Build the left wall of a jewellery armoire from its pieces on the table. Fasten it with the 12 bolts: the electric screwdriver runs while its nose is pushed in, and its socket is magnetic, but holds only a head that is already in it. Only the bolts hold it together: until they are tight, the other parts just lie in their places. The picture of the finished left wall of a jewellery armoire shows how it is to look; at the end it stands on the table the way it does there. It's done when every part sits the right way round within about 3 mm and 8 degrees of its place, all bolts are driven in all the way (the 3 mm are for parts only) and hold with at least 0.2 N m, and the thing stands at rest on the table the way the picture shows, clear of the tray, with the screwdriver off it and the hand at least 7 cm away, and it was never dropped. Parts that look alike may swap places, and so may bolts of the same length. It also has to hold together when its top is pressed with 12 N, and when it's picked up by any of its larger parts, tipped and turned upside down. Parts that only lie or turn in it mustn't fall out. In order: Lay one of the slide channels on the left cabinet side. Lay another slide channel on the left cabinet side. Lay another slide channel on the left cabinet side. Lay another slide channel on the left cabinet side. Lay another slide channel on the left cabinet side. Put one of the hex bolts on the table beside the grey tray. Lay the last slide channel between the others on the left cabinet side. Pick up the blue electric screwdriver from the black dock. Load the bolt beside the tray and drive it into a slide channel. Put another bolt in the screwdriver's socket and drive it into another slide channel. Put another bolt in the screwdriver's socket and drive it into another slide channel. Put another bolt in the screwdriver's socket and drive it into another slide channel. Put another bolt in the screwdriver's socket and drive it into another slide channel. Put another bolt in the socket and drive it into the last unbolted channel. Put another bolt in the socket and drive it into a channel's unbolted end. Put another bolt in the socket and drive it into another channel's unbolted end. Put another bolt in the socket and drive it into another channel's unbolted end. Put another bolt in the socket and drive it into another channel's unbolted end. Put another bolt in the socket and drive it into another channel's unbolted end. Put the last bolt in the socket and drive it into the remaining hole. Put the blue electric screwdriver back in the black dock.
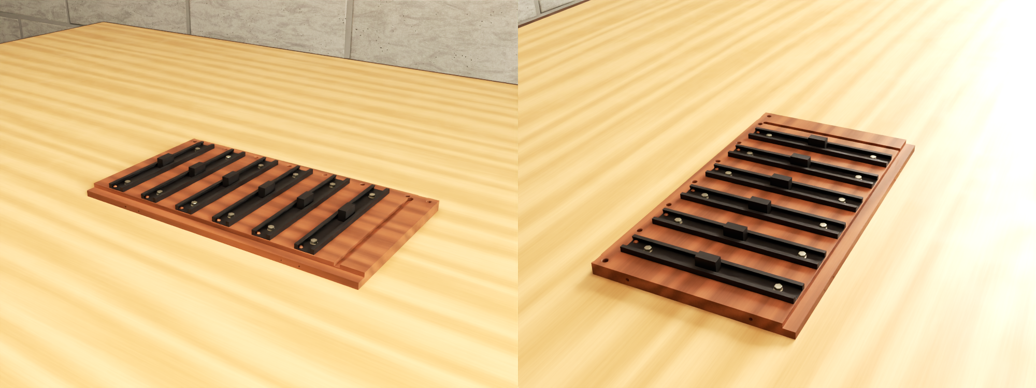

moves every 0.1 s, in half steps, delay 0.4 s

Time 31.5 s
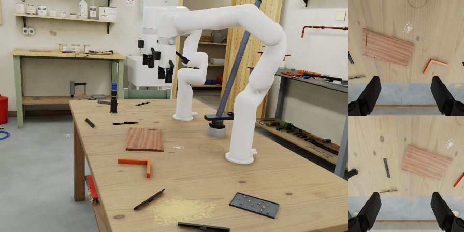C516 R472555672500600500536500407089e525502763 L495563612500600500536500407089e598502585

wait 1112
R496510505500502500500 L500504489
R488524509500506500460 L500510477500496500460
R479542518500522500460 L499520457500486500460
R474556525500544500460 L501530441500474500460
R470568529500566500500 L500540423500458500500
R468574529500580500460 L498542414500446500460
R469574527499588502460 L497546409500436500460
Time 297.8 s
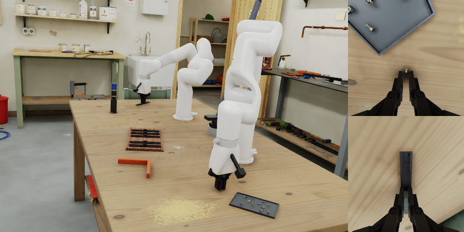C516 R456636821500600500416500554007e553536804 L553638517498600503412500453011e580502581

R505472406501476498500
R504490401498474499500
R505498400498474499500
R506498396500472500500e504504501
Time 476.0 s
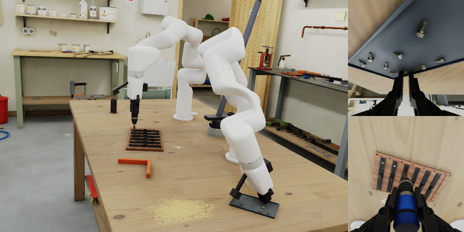C516 R461602626500600501464499593031e522512708 L588637498545587522457500590010e543520568

hold
hold
hold
hold
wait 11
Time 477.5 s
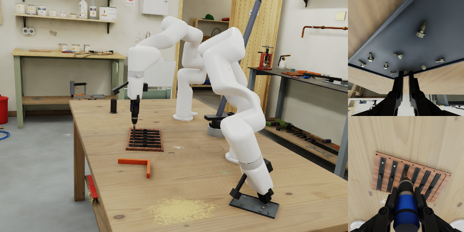C516 R462602626500600501464499593031e523512708 L588637498545587521457500590010e543520568

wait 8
R500500500
R500498500 L502502501
R499498502
hold
R498498499
R498500499
hold
hold
hold
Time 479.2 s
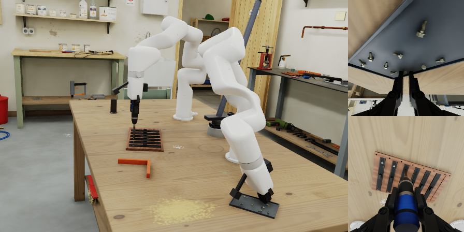C516 R462602626500600501464499593031e523512708 L588637498545587521457500590010e543520568

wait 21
L502502501
hold
hold
hold
hold
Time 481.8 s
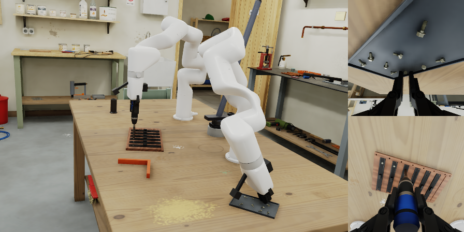C516 R461603626500600501464499593031e522512708 L588637498545587521457500590010e543520568

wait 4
L502502501500500500495
R501502503
R501506503
R501508503
R501510503502500501500
R503516503
R503520503
R502520505
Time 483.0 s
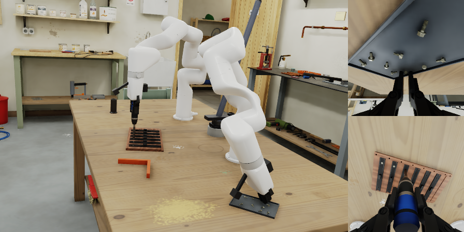C516 R461603626500600501464499593031e522512708 L589637498545587521457500590007e543520568

R502518505
R502518505
hold
R503518503
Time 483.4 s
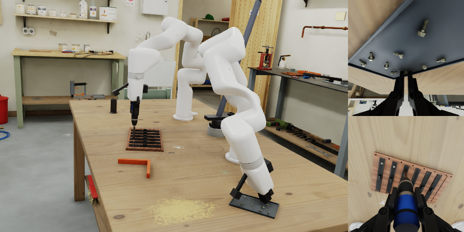C516 R462604626500600501464499593031e523512708 L589637498545587521457500590006e543520568

hold
R505518504
hold
hold
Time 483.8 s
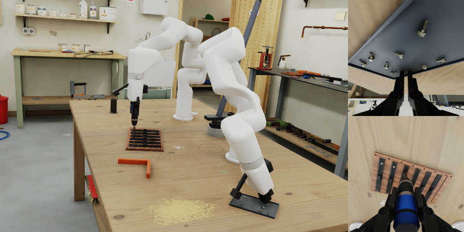C516 R462605626500600501464499593031e522512708 L589637498545587521457500590006e543520568

R502518505
hold
hold
hold
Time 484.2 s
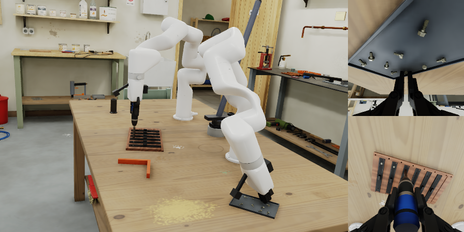C516 R462605626499600501464499593031e523512708 L589637498545587521457500590006e543520568

hold
hold
R502518505
hold
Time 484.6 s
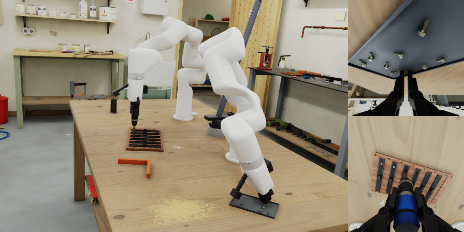C516 R462605626500600501464499593031e522512708 L589637498545587521457500590006e543520568

hold
hold
hold
hold
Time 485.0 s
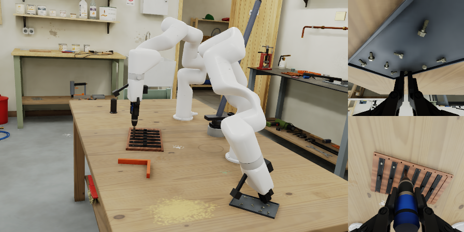C516 R462605626499600501464499593031e522512708 L589637498545587521457500590006e543520568

hold
R502518505
hold
hold
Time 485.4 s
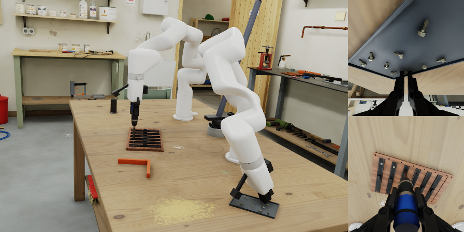C516 R462605626500600501464499593031e522512708 L589637498545587521457500590006e543520568

R504518506
hold
hold
hold
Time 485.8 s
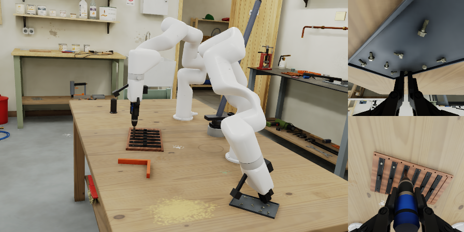C516 R462605626500600501464499593031e522512708 L589637498545587521457500590006e543520568

hold
hold
hold
hold
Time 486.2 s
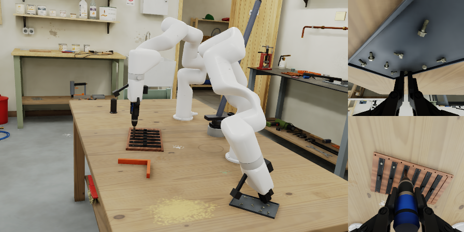C516 R462605626499600501464499593031e523512708 L589637498545587521457500590006e543520568

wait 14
R502516505
R501510503502494501500 L502490501
R500500500502490501500 L499476504500502500500e504490518
R499494497502492501500 L480468508499514504500
R497494497 L455472518498530506500
R499486497 L437480528498550506500
R500480500 L424492538498566506500
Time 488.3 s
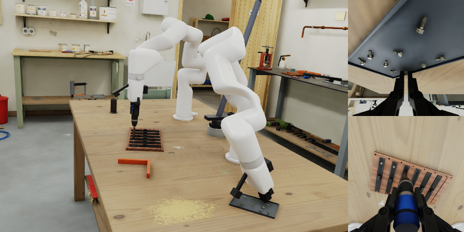C516 R462605626499600501461499592031e522512708 L589635498545587521458500591006e543520568

R500480500 L415500539499576502500e538468578
L412502538499578497500
L415506535498568495500
R500496500498500499500 L433512531498554493500
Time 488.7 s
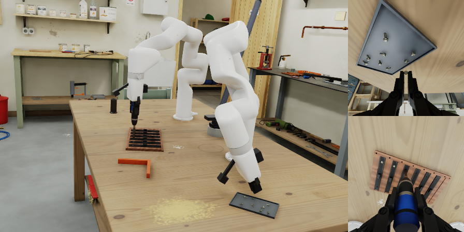C516 R462603626499600502459498591031e522512708 L578630503545589507484500599006e548512580

L454522521498538493500
L481532510500520496500
R500500500 L495528502501510498500
L497516501
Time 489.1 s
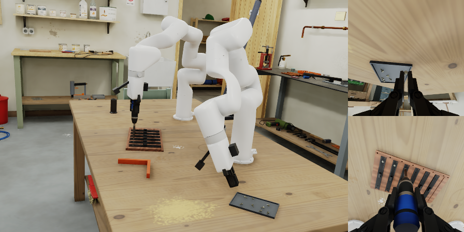C516 R462602626499600502459498591031e522512709 L561631510544588482536501593006e555507595

L500508500
L502506501
R500498500
hold
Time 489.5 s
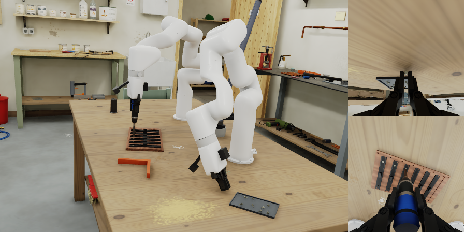C516 R462602626499600501459499591031e522512709 L556636513544587475550500587006e551509597

hold
hold
hold
hold
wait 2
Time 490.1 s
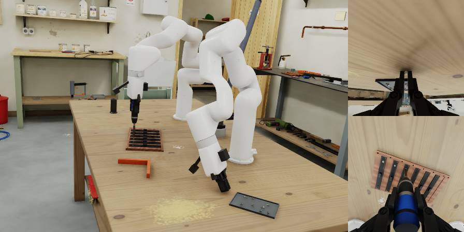C516 R462602626499600501459499591031e522512709 L556637513543587475549500587006e550510596

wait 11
L500502500500500500505
hold
L500500500
hold
hold
L500496500
L503496499504500508500
L506498496511500521500
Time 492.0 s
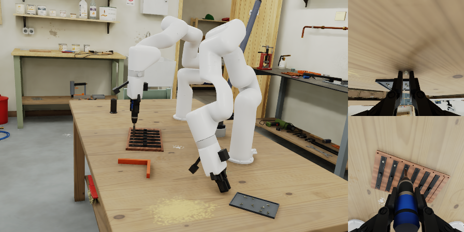C516 R462602626499600501459499591031e522512709 L556637513543587475549500587011e550510596

L511502493521500535500
L510504495528500546500
L510504497526498546500
L508502496519500537500
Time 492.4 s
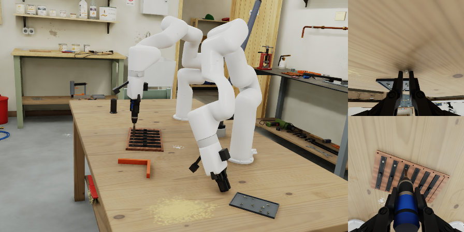C516 R462602626499600501459499591031e522512709 L557637512540589477550500587011e552509595

L503500497510500525500
L503500497
L498500499501500503500
hold
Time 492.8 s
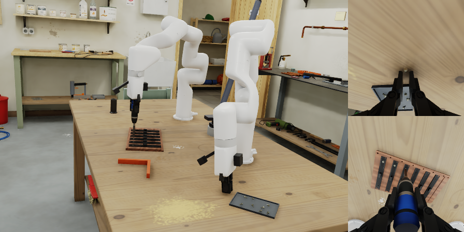C516 R461602626499600501459499591031e522512709 L558638512511599495550499587011e573503582

hold
hold
hold
hold
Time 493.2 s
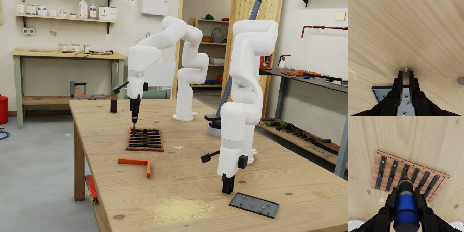C516 R462602626499600501459499591031e522512709 L559638511503600498549500587011e576502581

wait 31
L500502500
L500506500
L500508500
L500506500
L500504500
L500504500
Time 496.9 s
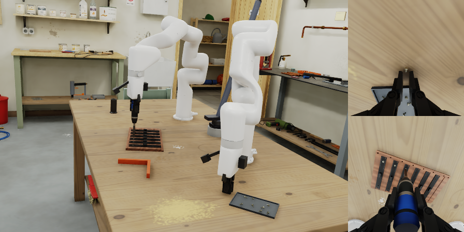C516 R462602626499600501459499591031e522512709 L559638511503600498549500587011e575503581

L500504500500500500500
hold
hold
hold
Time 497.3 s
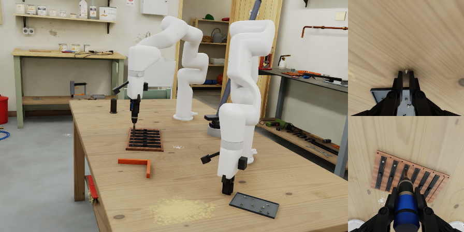C516 R462602626499600501459499591031e522512709 L559639511503600498549500587012e573503581

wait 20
L500504500498500499494
L500504500498500499494
L500504500500500500488
L500504500
hold
hold
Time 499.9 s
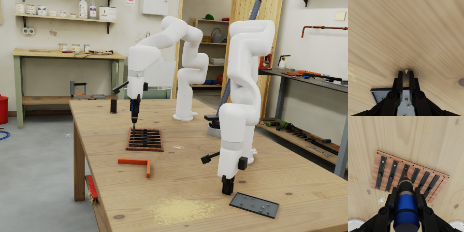C516 R462602626499600501459499591031e522512709 L559639511503600498549500587012e573503581

hold
hold
hold
hold
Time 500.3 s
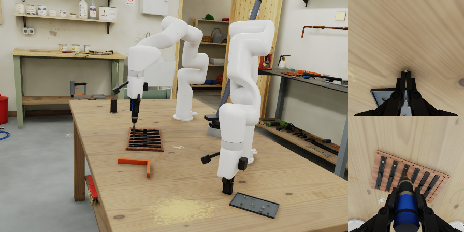C516 R462602626499600501459499591031e522512709 L559639511502600499550500587002e572503580

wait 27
R500490500 L499490502
R500480500 L499474504
R504470495498502499500e505498504 L491458512504504501500e626494506
R512468491499504497500 L487444523509510503500
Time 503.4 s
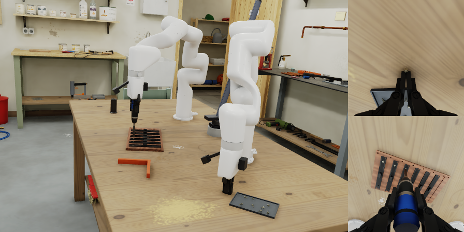C516 R462602626499600501459499591031e522512709 L559639511502600499550500587002e572503580

R524466486495506496500 L473444539515514506500
R530462481491512497500 L452460561519518507500
R539468476486522493500 L432476580522524510500
R550476469479530488500 L429484583525528513500
